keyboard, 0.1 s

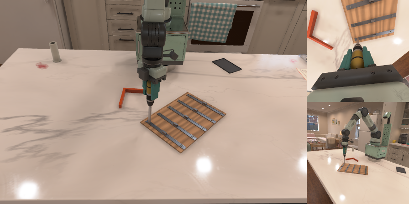R 11 492 664, 0 100 -1, 68 0 -73, 31. Camera 649, 3 62 78, 100 -4 0

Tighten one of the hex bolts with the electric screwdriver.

> x31
